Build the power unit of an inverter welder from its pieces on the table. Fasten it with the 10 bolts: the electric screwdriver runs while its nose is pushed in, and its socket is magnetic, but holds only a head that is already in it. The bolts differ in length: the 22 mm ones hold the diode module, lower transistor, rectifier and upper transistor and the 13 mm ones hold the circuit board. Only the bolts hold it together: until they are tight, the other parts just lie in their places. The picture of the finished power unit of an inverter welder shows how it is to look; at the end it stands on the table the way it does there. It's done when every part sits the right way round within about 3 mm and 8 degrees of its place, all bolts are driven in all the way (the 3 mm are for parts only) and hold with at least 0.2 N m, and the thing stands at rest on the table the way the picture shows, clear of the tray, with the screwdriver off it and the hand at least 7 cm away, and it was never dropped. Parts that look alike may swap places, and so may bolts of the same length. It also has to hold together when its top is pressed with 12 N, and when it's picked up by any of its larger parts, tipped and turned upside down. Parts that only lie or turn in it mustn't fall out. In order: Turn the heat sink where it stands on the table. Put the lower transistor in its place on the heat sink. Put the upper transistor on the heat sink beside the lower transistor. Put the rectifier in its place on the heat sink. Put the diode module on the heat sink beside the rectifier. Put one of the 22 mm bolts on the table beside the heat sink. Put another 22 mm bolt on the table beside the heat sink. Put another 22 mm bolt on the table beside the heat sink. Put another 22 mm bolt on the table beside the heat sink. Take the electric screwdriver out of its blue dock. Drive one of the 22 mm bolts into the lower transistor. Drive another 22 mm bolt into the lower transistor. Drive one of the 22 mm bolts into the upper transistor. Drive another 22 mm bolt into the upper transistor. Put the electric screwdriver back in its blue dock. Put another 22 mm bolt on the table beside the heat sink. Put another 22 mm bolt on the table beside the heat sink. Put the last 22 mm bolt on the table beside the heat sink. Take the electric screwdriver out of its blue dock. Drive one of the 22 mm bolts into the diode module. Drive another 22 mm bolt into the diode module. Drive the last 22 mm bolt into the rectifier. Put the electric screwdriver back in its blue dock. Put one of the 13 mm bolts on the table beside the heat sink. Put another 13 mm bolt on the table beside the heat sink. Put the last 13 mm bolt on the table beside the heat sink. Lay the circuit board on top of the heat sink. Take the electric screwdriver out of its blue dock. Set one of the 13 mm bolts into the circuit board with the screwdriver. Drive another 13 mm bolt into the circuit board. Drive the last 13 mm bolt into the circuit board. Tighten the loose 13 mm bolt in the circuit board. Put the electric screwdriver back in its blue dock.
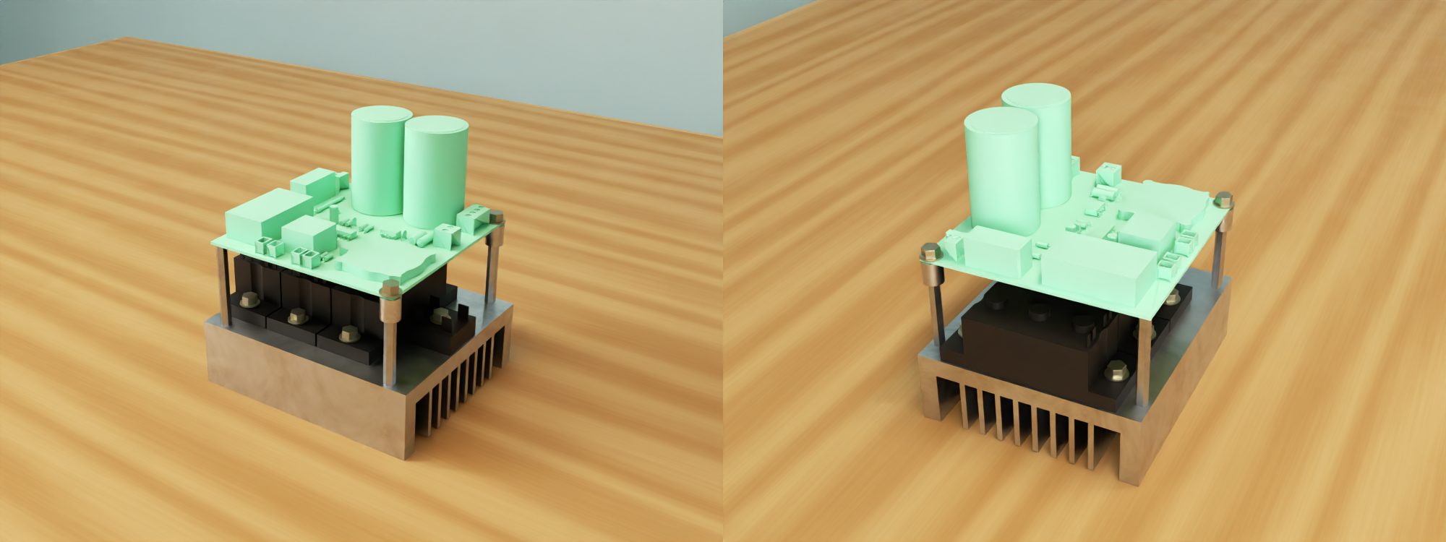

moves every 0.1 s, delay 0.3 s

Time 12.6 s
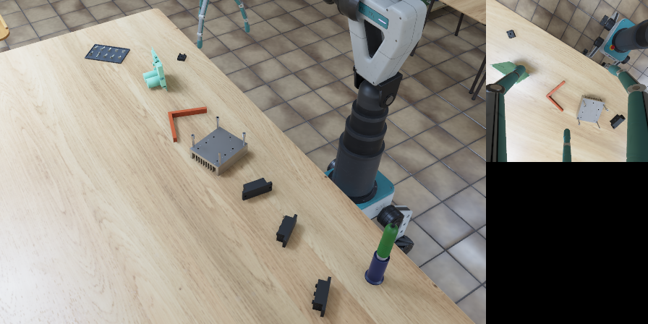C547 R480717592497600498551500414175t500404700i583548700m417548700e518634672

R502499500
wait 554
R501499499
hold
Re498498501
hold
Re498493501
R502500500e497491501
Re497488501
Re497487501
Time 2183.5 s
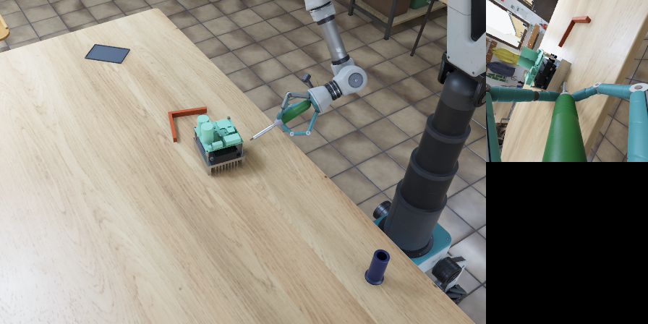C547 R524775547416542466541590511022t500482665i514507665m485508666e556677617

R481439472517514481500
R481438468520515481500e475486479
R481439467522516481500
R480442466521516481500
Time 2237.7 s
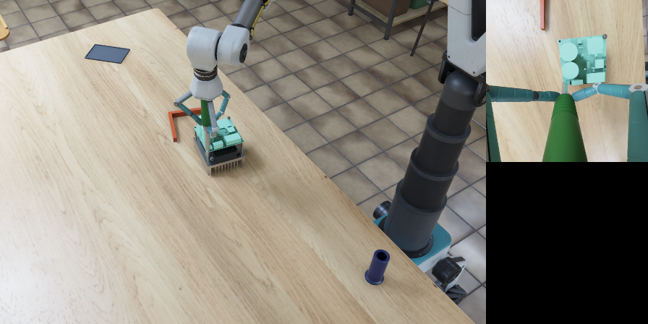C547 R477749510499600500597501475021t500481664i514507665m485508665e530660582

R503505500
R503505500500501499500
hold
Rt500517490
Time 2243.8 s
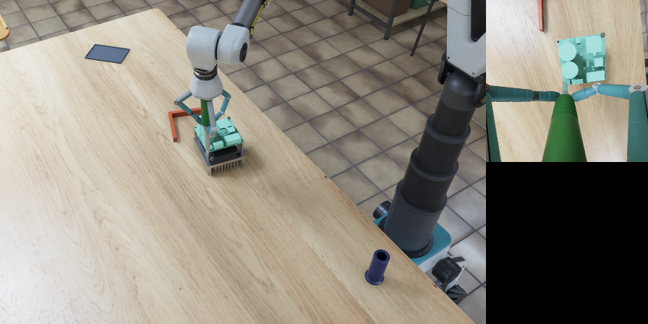C547 R477749510499600500596501472021t500482665i513507665m485508665e529659582

hold
hold
hold
hold
hold
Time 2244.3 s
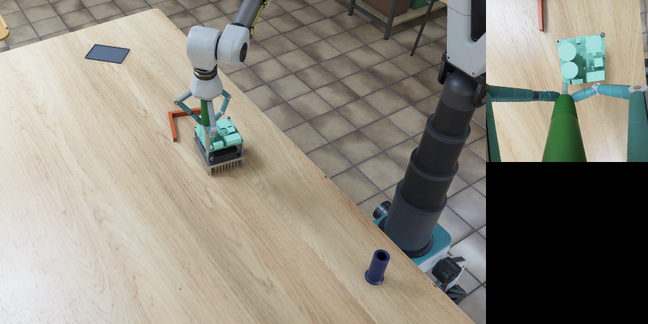C547 R477749510499600500596501472021t500481665i513507665m484508665e529659582

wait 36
R501500500
R501499499
R501498499501500499500
R501498499
hold
hold
Ri482488485
hold
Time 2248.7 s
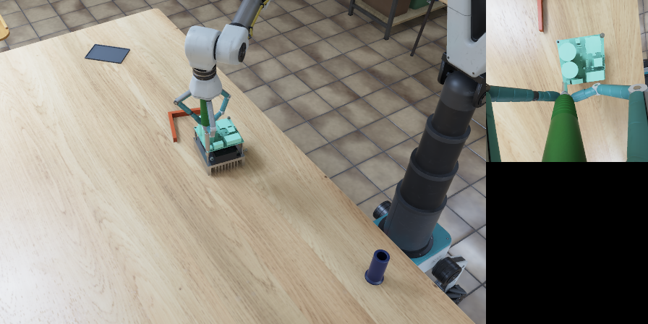C547 R477748510500600501596500472021t500481665i512507665m484508665e529659582

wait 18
Ri483488485
hold
hold
Rt500517491
hold
hold
hold
Rm517485489
hold
hold
hold
hold
hold
hold
hold
hold
Ri483487485
hold
hold
hold
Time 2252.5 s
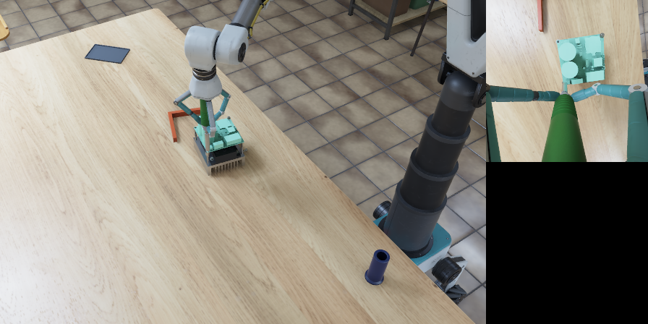C547 R477748509500600501596500472021t500481665i512507665m484508665e529659581

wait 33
Ri483487484
hold
hold
hold
R502500500
R502502500
R502503501
hold
R502503500
hold
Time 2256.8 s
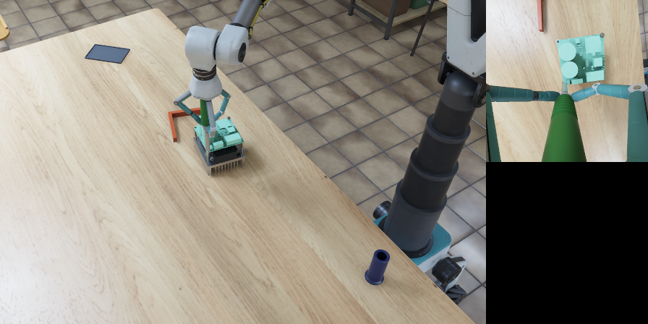C547 R477748509500600501596500472021t500481665i513506665m484508665e529659581

hold
Rt500516491m516485489
hold
Rt500517491
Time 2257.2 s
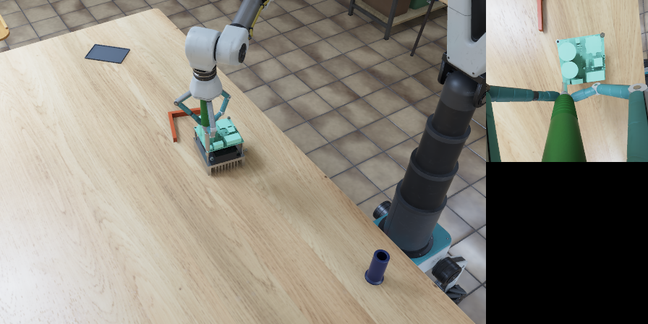C547 R477749510500600501596501472021t500481665i513506665m484508665e529659582

hold
hold
hold
hold
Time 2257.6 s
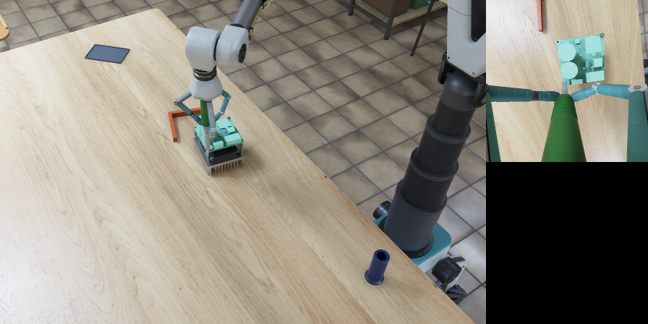C547 R477749510500600501596501472021t500481665i513506665m484508665e529660581

hold
hold
hold
hold
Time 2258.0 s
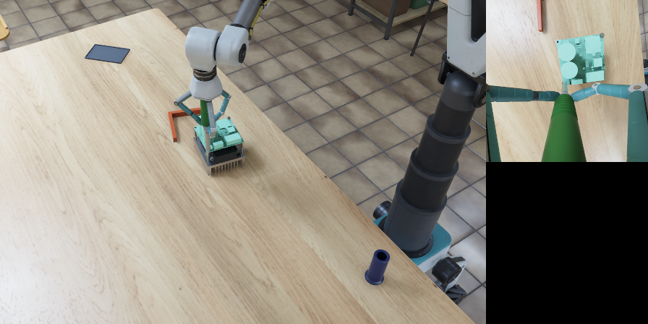C547 R477749510500600501596500472021t500481665i513506665m484508665e529660581

hold
hold
hold
hold
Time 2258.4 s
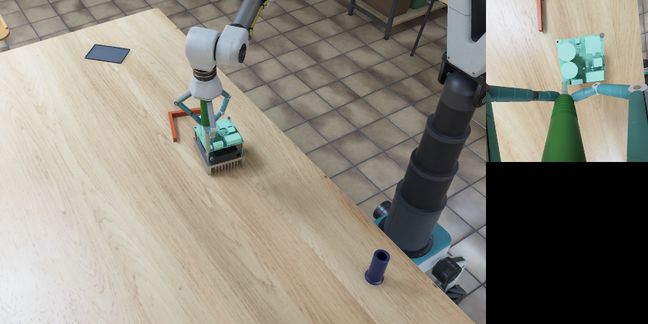C547 R477749510500600501596500472021t500481665i513506665m484508665e529660581

Ri483488485
hold
hold
hold
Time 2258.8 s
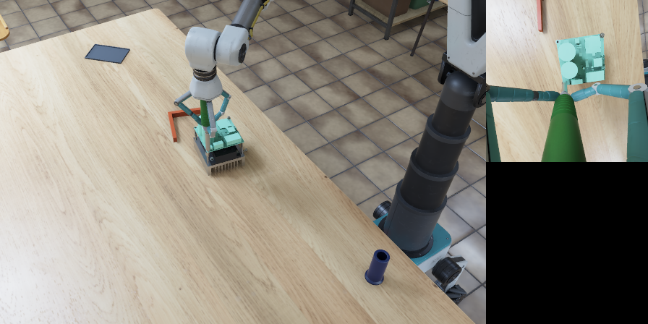C547 R477749510500600501596500472021t500481665i513506665m484508665e529660581

hold
hold
hold
hold
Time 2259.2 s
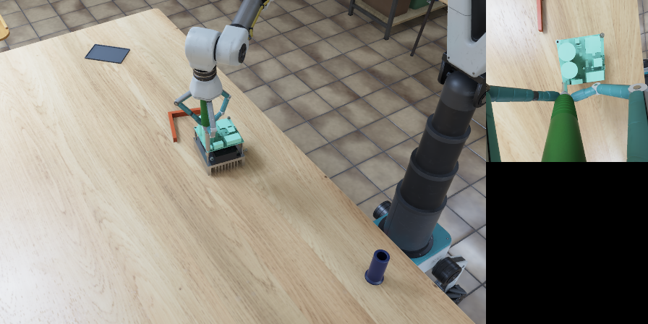C547 R477749510500600501596500472021t500481665i513506665m484508665e529660581

hold
hold
hold
hold
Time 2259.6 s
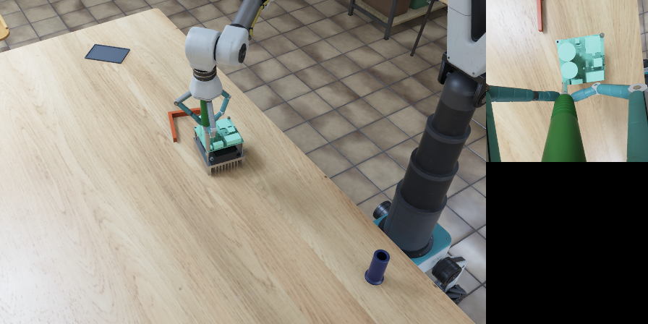C547 R477749510500600501596500472021t500481665i513506665m484508665e529660581

hold
hold
hold
hold
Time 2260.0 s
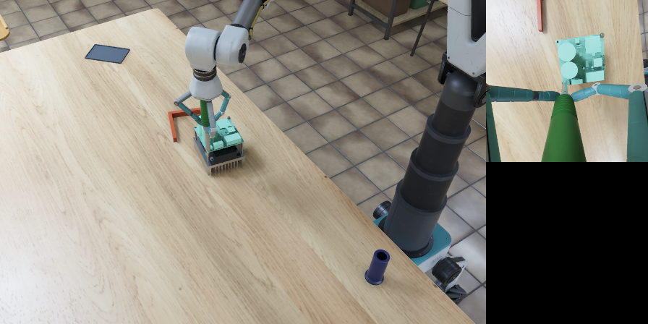C547 R477749510500600501596500472021t500481665i513506665m484508665e529660581

hold
hold
hold
hold
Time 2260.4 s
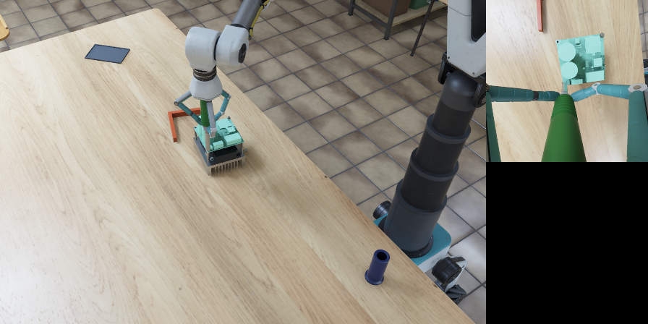C547 R477749510500600501596500472021t500481665i513506665m484508665e529660581

Rt500518490
hold
Rt500517491i484488485
hold
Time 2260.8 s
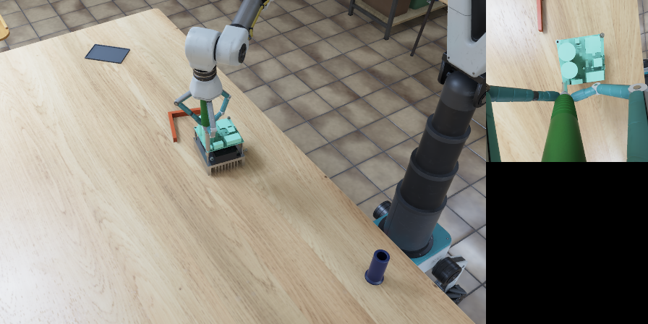C547 R477749510500600501596500472021t500481665i513506665m484508665e529660581

hold
hold
hold
Rt500518490
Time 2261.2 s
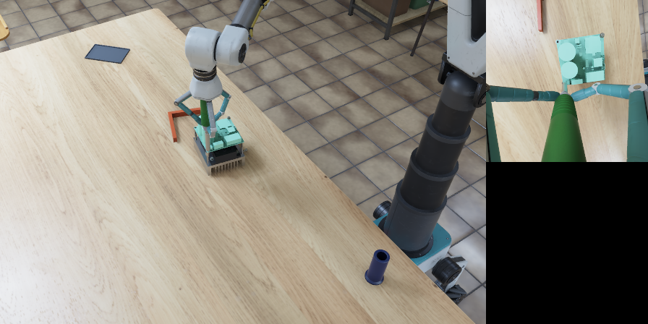C547 R477749510500600501596500472021t500481665i513506665m484508665e529660581

hold
Rt500517491
hold
hold
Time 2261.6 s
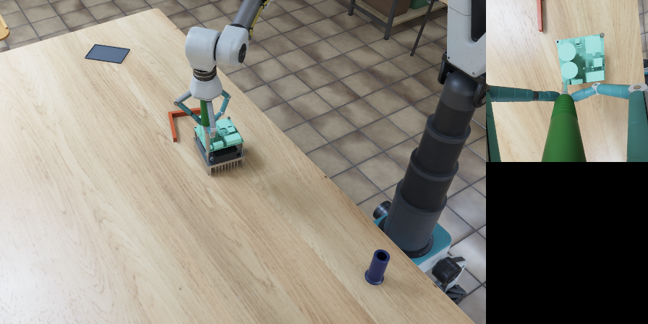C547 R477749510500600501596500472021t500481665i513506665m484508665e529660581

hold
hold
hold
Rt500518490
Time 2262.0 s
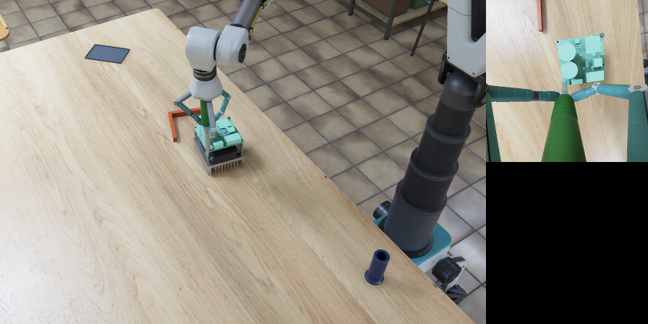C547 R477749510500600501596500472021t500481665i513506665m484508665e529660581

hold
Rt500517491
hold
hold
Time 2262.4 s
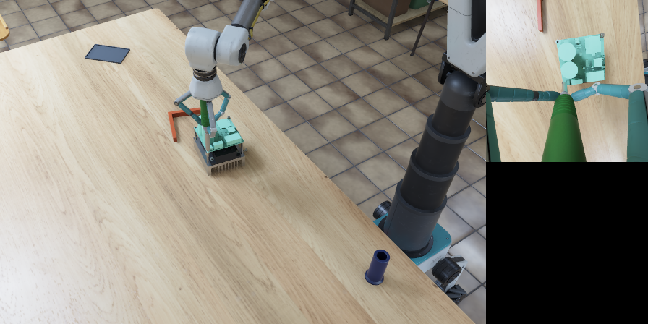C547 R477749510500600501596500472021t500481665i513506665m484508665e529660581

Rt500518490
hold
hold
Rt500517491
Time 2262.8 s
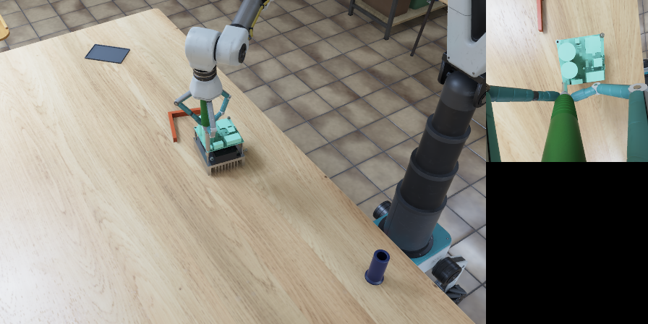C547 R477749510500600501596500472021t500481665i513506665m484507665e529660581

hold
hold
Rt500518490
hold
